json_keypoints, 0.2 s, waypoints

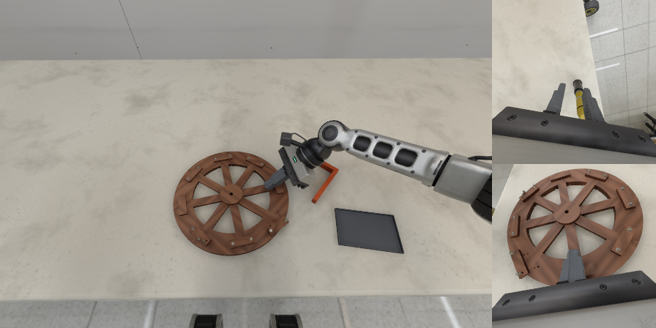R 433 -65 27, -15 66 -74, 97 23 0, 0. L 269 650 264, -4 -9 -99, -89 45 -1, 33. Base. Head 0 53. Camera 114 0 542, 60 0 -80, 0 -100 0
{"right": {"points": [451.1, -143.3, 115.2, 423.0, -66.8, 26.5, 442.5, -62.2, 26.5]}, "left": {"points": [273.6, 661.2, 383.1, 245.3, 661.8, 263.6, 292.1, 638.0, 263.9]}, "base": [0.0, 0.0, 0.000], "head": [0.001, 0.925]}

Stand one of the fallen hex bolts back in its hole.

{"right": {"points": [449.7, -142.6, 116.6, 421.0, -66.8, 27.6, 440.5, -62.1, 27.5]}, "left": {"points": [279.3, 618.4, 367.2, 249.4, 608.4, 248.8, 294.0, 586.7, 249.7]}, "base": [-0.2, 0.0, 0.000], "head": [0.000, 0.925]}
